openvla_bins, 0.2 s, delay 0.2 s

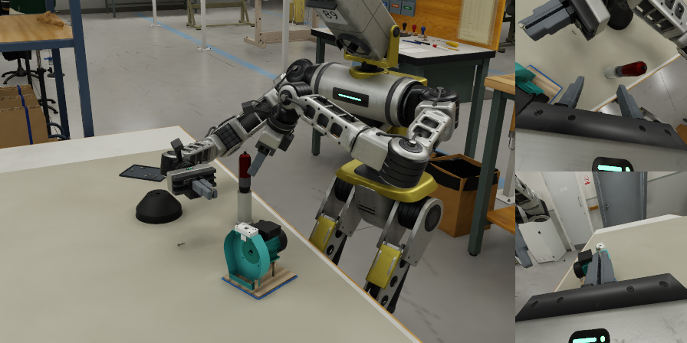R -108 50 1332, 53 32 -78, -85 20 -50, 3. L -1 -19 1411, -41 72 56, 28 -49 83, 60. Base. Camera 724, 1 -93 -38

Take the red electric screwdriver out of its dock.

128 128 128 128 128 128 13 125 123 150 121 140 140 139 128 128 128
